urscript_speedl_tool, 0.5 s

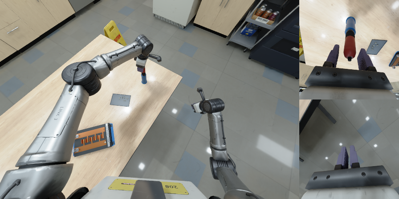R 313 664 208, -12 95 29, 92 0 39, 9. L -55 546 451, -15 99 5, -24 1 -97, 52. Base. Camera 738, 0 93 36, 100 0 0

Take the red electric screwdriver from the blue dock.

speedl(in_tool([0.000, 0.000, 0.000, 0.00, 0.00, 0.00]), a=5) # right
rq_move(203) # right
speedl(in_tool([-0.017, -0.003, -0.096, 0.00, 0.00, 0.00]), a=5) # left
rq_move(114) # left
set_base([0.000, 0.000, 0.000])
